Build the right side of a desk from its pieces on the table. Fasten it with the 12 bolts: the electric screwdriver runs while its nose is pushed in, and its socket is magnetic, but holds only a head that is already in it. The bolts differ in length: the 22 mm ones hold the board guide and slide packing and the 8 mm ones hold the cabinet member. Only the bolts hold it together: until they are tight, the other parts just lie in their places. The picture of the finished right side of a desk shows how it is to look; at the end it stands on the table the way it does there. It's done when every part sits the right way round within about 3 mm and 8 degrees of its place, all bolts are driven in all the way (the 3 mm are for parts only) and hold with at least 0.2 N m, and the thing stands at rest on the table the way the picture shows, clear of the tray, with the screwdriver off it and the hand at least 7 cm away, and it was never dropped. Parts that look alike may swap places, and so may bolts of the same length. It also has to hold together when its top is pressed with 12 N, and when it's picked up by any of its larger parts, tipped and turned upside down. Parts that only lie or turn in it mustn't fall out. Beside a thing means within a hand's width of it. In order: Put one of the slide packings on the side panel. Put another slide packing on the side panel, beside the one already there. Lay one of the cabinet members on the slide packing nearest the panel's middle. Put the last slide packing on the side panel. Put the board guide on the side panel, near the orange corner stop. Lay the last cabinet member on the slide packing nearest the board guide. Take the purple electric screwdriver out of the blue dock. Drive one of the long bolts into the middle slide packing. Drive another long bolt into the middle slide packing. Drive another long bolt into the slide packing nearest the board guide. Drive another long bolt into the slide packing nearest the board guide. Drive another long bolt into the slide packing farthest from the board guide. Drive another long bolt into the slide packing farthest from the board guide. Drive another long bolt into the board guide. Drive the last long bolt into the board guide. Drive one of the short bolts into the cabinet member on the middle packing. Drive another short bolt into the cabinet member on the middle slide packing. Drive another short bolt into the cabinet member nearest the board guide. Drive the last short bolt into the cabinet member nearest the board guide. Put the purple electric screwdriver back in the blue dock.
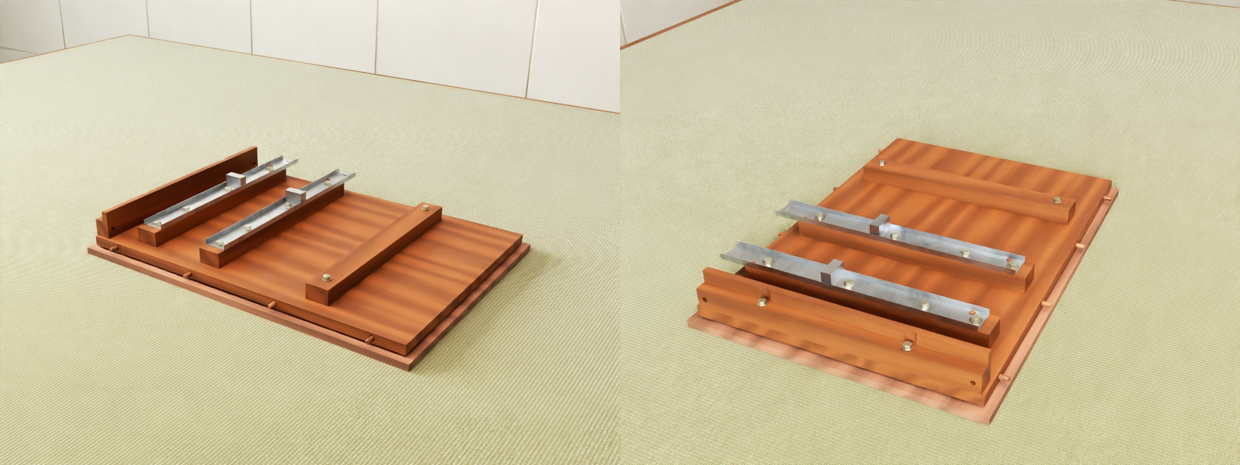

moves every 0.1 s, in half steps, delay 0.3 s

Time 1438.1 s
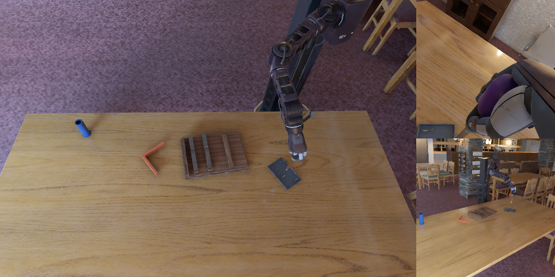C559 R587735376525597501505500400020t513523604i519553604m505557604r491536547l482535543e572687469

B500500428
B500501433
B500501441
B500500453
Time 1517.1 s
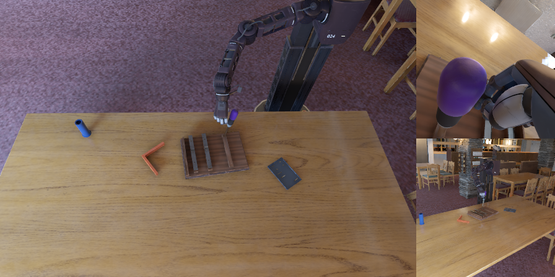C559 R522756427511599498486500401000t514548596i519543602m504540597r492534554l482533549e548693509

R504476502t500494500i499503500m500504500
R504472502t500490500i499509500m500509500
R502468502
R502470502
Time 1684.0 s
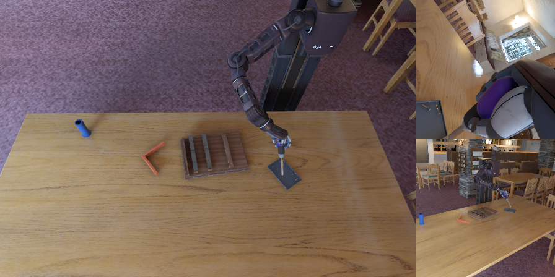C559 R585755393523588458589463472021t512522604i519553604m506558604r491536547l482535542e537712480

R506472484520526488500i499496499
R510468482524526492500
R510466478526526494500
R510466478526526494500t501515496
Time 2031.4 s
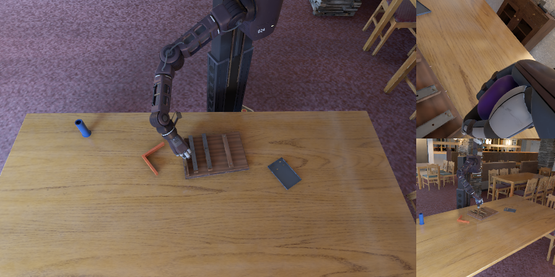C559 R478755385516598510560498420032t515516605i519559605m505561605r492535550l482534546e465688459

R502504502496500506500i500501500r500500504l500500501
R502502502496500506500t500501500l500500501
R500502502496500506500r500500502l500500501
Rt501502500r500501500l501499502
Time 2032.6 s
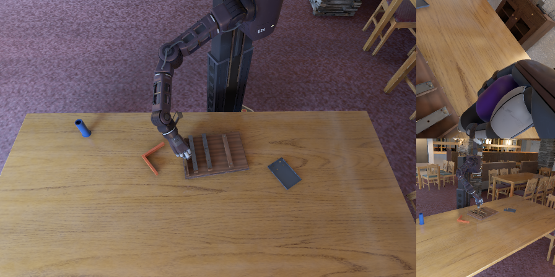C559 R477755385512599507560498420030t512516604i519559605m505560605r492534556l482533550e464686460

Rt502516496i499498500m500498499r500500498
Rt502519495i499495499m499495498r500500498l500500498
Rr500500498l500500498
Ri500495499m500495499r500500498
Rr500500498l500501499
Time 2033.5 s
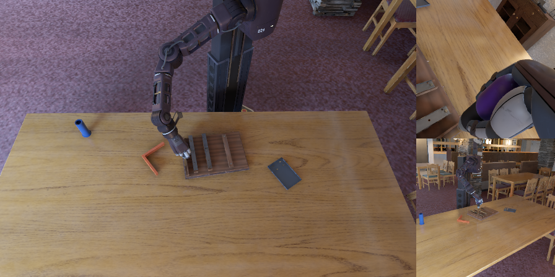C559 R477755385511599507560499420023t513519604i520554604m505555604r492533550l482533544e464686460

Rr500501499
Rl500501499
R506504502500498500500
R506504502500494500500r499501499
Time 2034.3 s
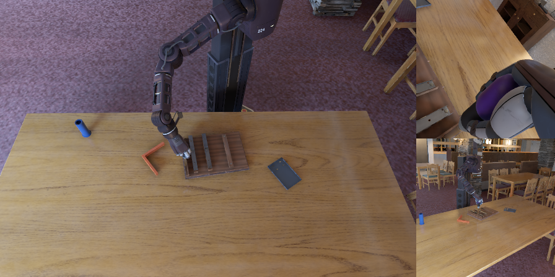C559 R477755385511599508562500422023t512519604i520553604m505555604r492535547l482535542e465687459

R504490500
R504488500500504500500
R504484502498514500500
R504482504498518500500
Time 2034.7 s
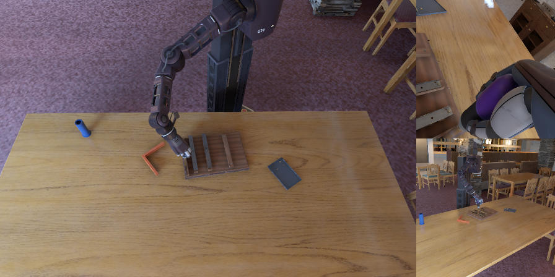C559 R477755385510599510573499431023t513519604i520554604m505555604r491536547l482535542e467688457

R504486506
R502490502500506498500
hold
Rt502517495i499494498
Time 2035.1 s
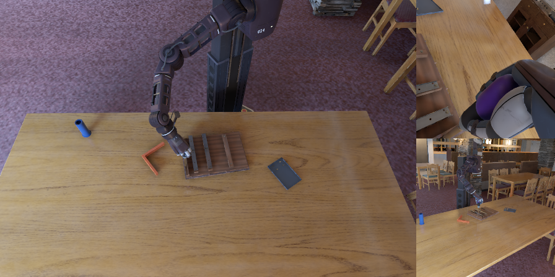C559 R477753385510599508567499426023t512519604i520554605m505556604r491536547l482535542e464685459

hold
hold
hold
hold
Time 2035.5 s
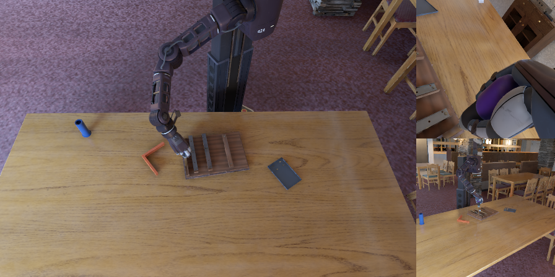C559 R477752385511599508566499425023t512520604i520554604m505556604r491536547l482535542e464685459

hold
Rm499493497
Rt503517495
Rm500494498
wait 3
Rt501517496
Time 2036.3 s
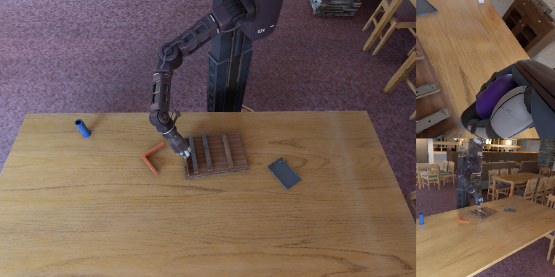C559 R477752385511599508566499425023t513520604i520555604m505556604r491536547l482535542e464685459

hold
hold
hold
hold
hold
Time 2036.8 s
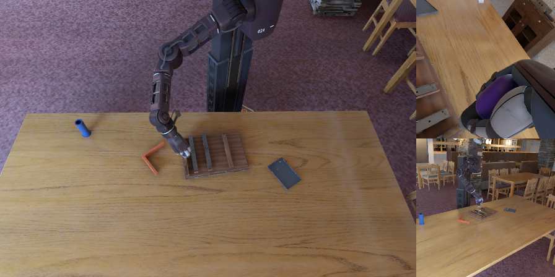C559 R477752385511599508566499425023t512520605i520555604m505556604r491536547l482535542e464685459

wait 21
Rt501517495
hold
hold
hold
hold
hold
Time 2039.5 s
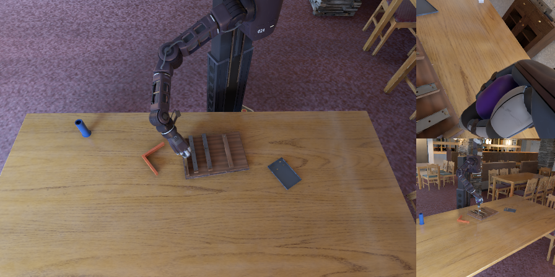C559 R477752385511599508566499425023t512520605i520555605m505556604r491536547l482535542e464685459

Rt502517495
hold
hold
hold
hold
hold
hold
Rm500493497
hold
hold
hold
hold
hold
hold
hold
hold
hold
hold
hold
hold
hold
Ri499493498
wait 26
Rt502517495
hold
hold
hold
hold
hold
hold
hold
hold
R502492504
R502482502
R510470498500502502500e492472498
R516460492500506500500
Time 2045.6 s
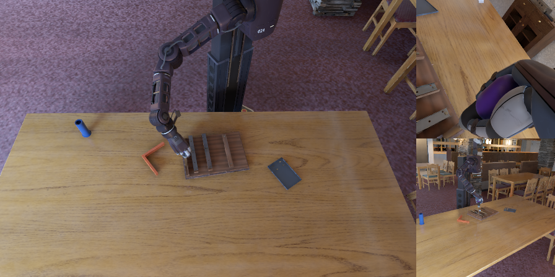C559 R477752385511599508566499425023t513520605i520555605m506556604r491536547l482535542e464685459

R536458483500510500500
R554460471500516500500
R569466461500520500500
R575476455500522500500
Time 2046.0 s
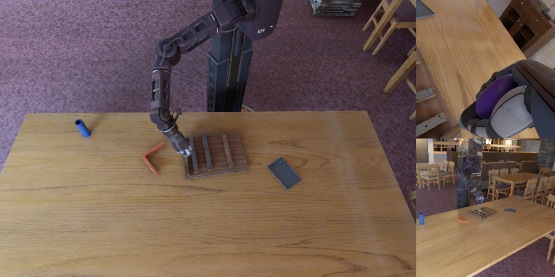C559 R480746383511599508563499422023t513520605i520555605m506556604r491536547l482535542e462679459

R577482451500524500500
R581484449500524500500
R587486447500526500500
R587488449498526500500
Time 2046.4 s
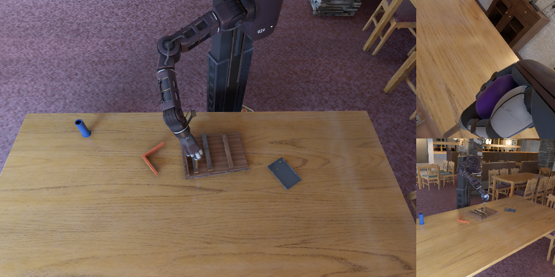C559 R494742374512599507552500414023t513520605i520555605m506556604r491536547l482535542e465674453

R587488447498526500500
R589486445498528500500
R587484445500526500500
R575486451500524500500
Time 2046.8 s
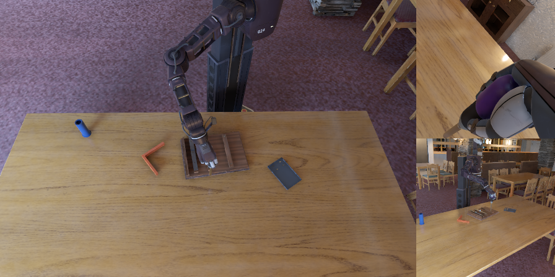C559 R510740364513599505536500407023t513520604i520555605m506556604r491536547l482535542e474684446

R557488465500518500500
R538492479498512500500
R522494492498506500500
R510496498
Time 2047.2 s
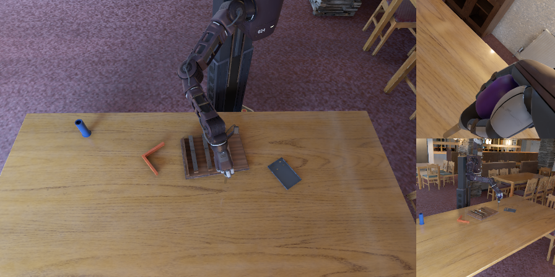C559 R524737354514599503521500402023t513520604i520555605m506556604r491536547l482535542e487691438

hold
hold
hold
hold
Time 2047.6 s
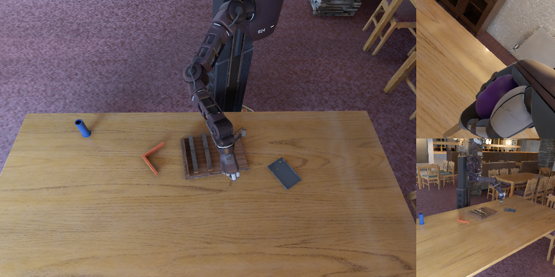C559 R527737352514599502519499402023t513520604i520555605m506556604r491536547l482535542e490692437

hold
B501503496
B504509487
B508517476
B512526464
B516534453
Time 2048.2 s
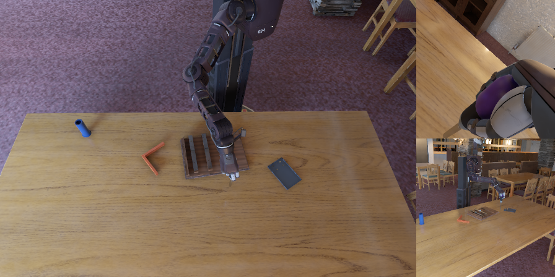C559 R525737353514599502516499401023t513520604i520555605m506556604r491536547l482535542e490692438

B519541443
B522546436
B525550430
B527553425
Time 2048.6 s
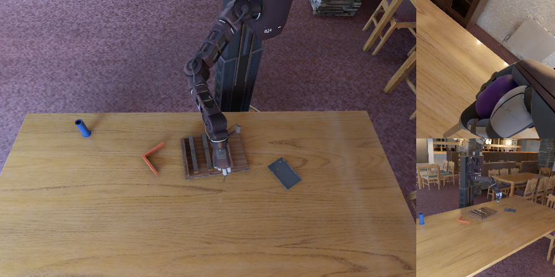C559 R517737359514599500504499400023t513520604i520555605m506556604r491536547l482535542e493692448

Rm499494498 B529556420
B529556419
B528555421
B527555422
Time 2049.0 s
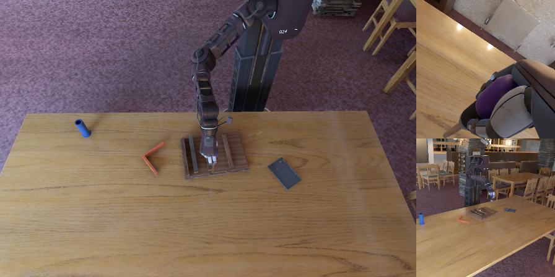C559 R505737373514599497482499402023t513520604i520555605m505556604r491536547l482535542e500692465

B526552427
B524547433
B521542440
B517536449
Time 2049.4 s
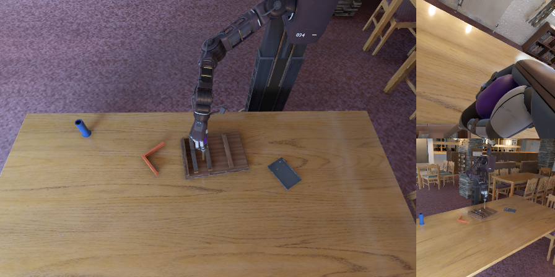C559 R495737391513599493458499409023t513520604i520555605m505556604r491536547l482535542e512692480

Rt501516496 B513529460
B510521470
B506512482
hold
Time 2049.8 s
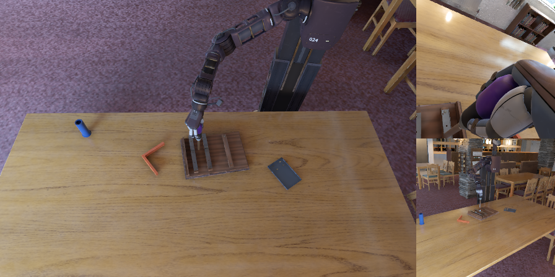C559 R491737400512599492447499415023t513520604i520555605m505556604r491536547l482535542e521692488

hold
hold
hold
hold
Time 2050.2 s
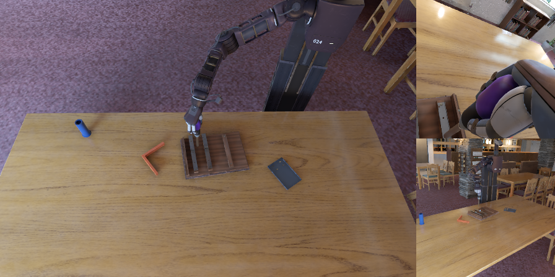C559 R490737403512599492444499417023t512520605i520555605m505556604r491536547l482535542e523692490

hold
hold
hold
hold
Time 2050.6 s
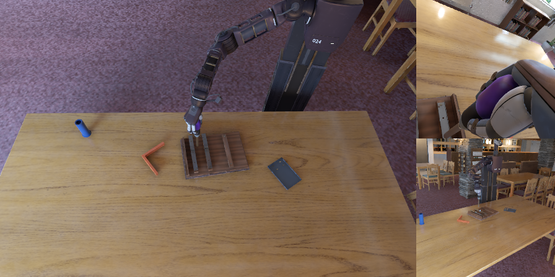C559 R490737403511599492444499417023t512520605i520555605m505556604r491536547l482535542e523692490

hold
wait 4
R502494502e498508500
hold
Rm501493498e494520502
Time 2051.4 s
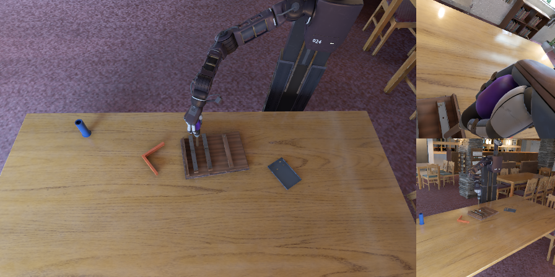C559 R490737403511599492444499417023t512520605i520555605m505556604r491536547l482535542e523692490

Rt501516496e492522502
Re492528502
Rm500494498e492526502
Re494526500
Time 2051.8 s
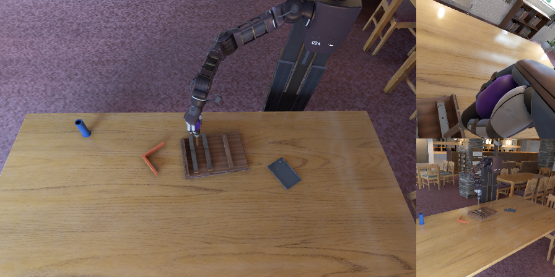C559 R490737403511599492444499417023t512520605i520555605m506556605r491536547l482535542e522695490

Re494528498
Re494528498
Re494530498
R504496502e496528496
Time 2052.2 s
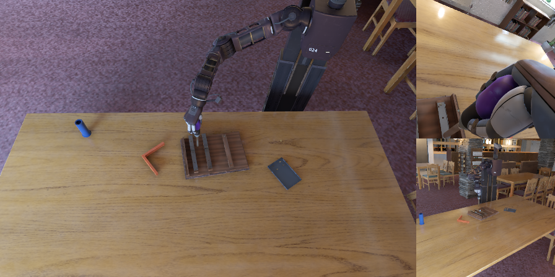C559 R490737403511599492444499417023t512520605i520555605m506556605r491536547l482535542e521701490

Re498526496
hold
Re498518496
R502498502
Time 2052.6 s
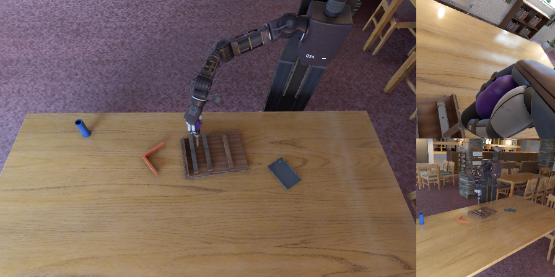C559 R490737403511599491444499417023t512520605i520555605m506556605r491536547l482535542e520706490

hold
Rm499493497
hold
hold
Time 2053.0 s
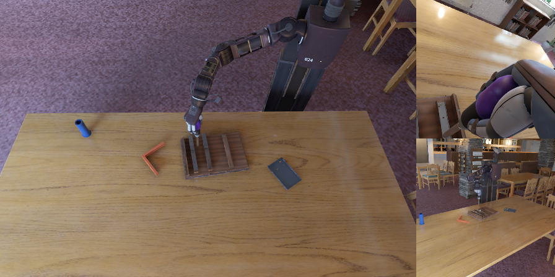C559 R490737403511599492444499417023t512520605i520555605m506556605r491536547l482535542e520708489

hold
hold
hold
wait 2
Rt502516496
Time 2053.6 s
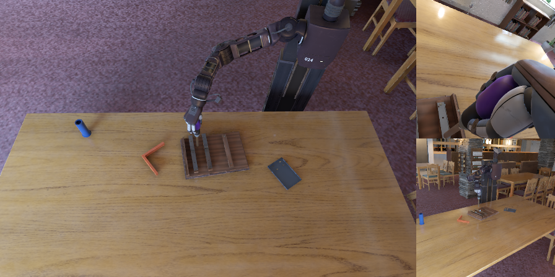C559 R490737403511599492444499417023t512520605i520555605m505556604r491536547l482535542e520708489

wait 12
Ri498492498
hold
hold
hold
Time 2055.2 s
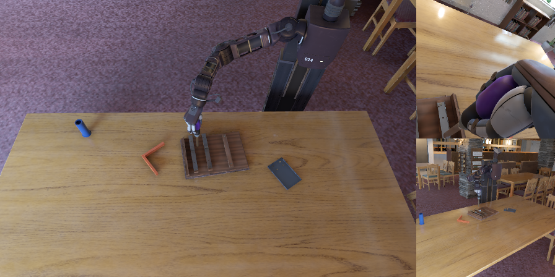C559 R490737403511599492444499417023t512520605i519555605m505556604r491536547l482535542e520708489

Ri499493498
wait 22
Rt501516496
hold
hold
hold
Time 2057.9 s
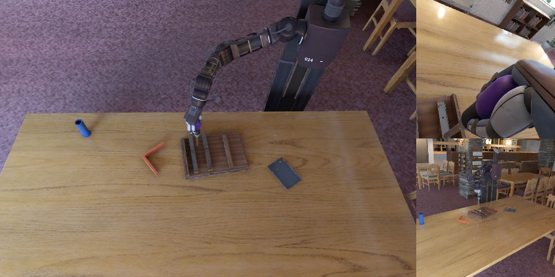C559 R490737403511599492444499417023t512520605i519555605m505556604r491536547l482535542e520708489

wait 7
Rm500494498
hold
hold
hold
hold
Ri500493498
hold
hold
hold
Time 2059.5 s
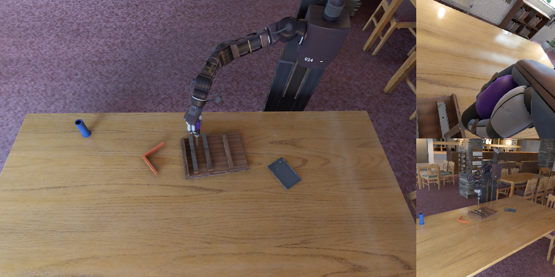C559 R490737403511599492444499417023t512520605i519555605m505556604r491536547l482535542e520708489

hold
hold
hold
hold
hold
Ri499493497
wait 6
Rt502516495
hold
hold
Rt502516496
hold
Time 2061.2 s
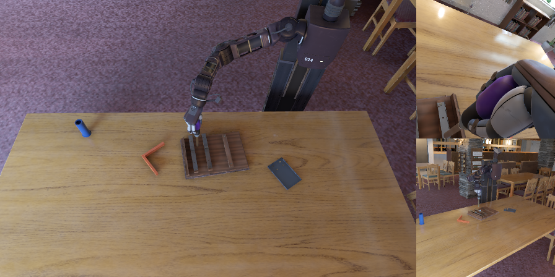C559 R490737403511599492444499417023t512520604i520555604m505556604r491536547l482535542e520708489

hold
hold
Rm500493497
hold
Ri499493498
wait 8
Rt502516496
hold
hold
hold
hold
hold
hold
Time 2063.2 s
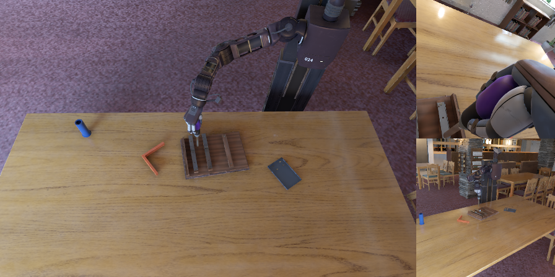C559 R490737403511599492444499417023t512520604i520555604m506556604r491536547l482535542e520708489

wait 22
R504496500
Re494482506
Re488466510
Re488458512
Re490460510
Re492462508
Re494466506
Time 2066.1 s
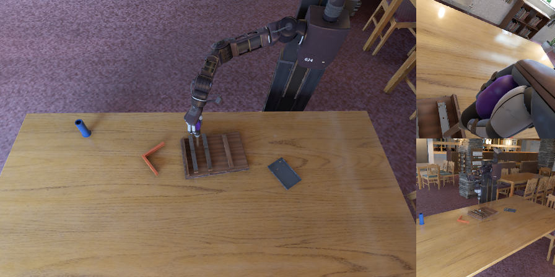C559 R490737403511599492444499417023t512520604i520555604m506556604r491536547l482535542e518704491

Re494468504
Re496468504
Re496472502
Re498470500
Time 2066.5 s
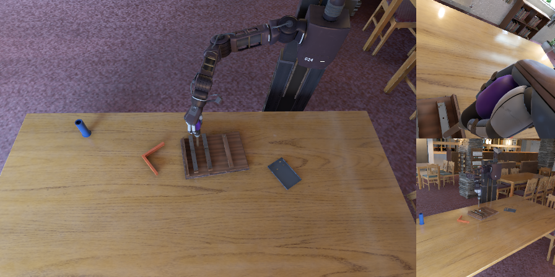C559 R490737403511599492444499417023t512520604i520555604m506556604r491536547l482535542e517696492

Re498472500
Re500472498
Re500472498
Re500472496
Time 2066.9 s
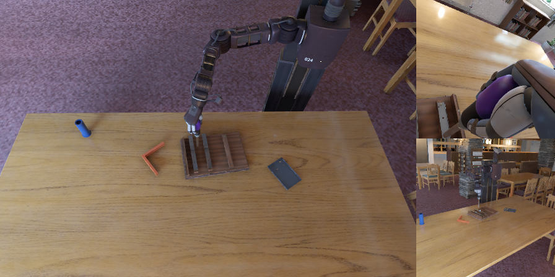C559 R490737403511599492444499417023t512520604i520555604m506556604r491536547l482535542e516691492

Re500472496
hold
Re500486498
hold
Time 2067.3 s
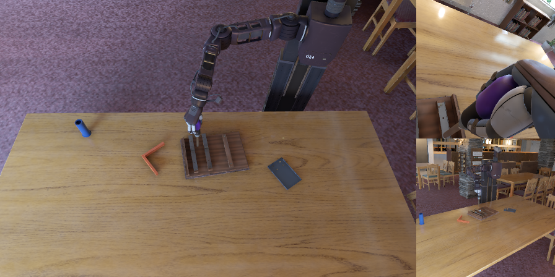C559 R490737403511599492444499417023t512520604i520555604m506556604r491536547l482535542e516685491

hold
hold
hold
hold
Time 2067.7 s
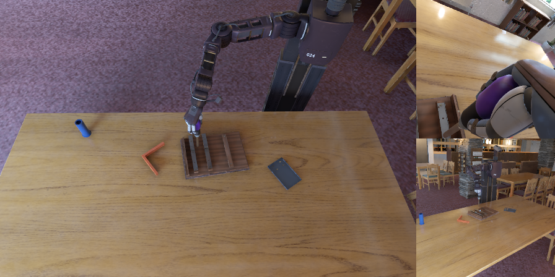C559 R490737403511599492444499417023t512520604i520555604m506556604r491536547l482535542e516684491

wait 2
R508496502
R520498500502500500500
R538500495504500498500
R558502491506500496500
R580502485508500494500
R596504483510500494500
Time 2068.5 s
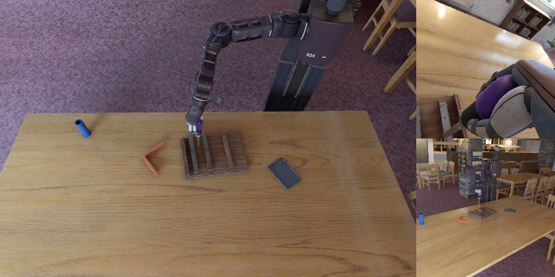C559 R493737403512599493444501417023t512520604i520555604m506556604r491536547l482535542e516684491

R606506482510500494500
R610506484508500496500
R608506484506500498500e510496468
R608506482506500500500
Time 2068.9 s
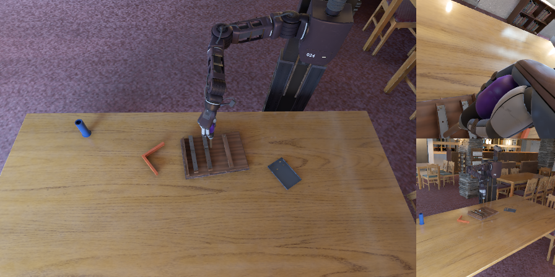C559 R510739399516599499444508417023t513520604i520555604m506556604r491536547l482535542e517684487

R608506482
R608508482502502502500
R604506482e521502450
R606508484498502502500
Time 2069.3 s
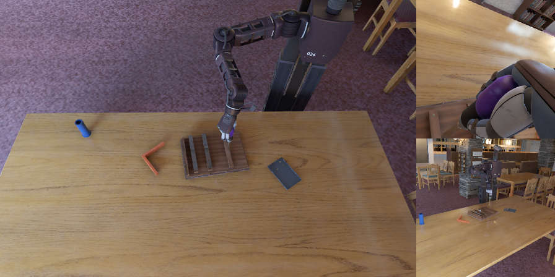C559 R531741396516599502444511418023t513520604i520555604m506556604r491536547l482535542e520684480

R610506484496502504500
R610508482496502504500e533510439
R612506482494500504500
R610506482492500504500e545490433
